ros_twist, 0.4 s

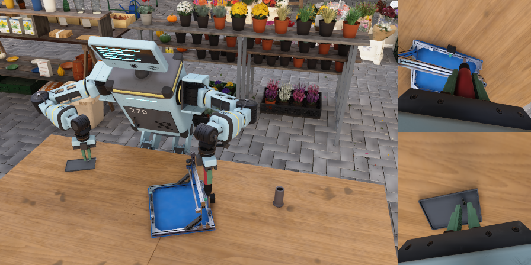R 348 -252 33, -2 -1 -100, -45 90 0, 14. L 539 444 190, 4 4 -100, 86 50 6, 31. Base. Camera 1747 778 1190, -81 -25 -53, -28 96 -2

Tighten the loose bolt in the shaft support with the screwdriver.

right_twist: {linear: {x: 0.000, y: 0.000, z: 0.000}, angular: {x: 0.00, y: 0.00, z: 0.00}}
right_gripper: {position: 0.014}
left_twist: {linear: {x: -0.003, y: -0.001, z: -0.015}, angular: {x: 0.00, y: 0.00, z: 0.00}}
left_gripper: {position: 0.000}
cmd_vel: {linear: {x: 0.000, y: 0.000}, angular: {z: 0.000}}
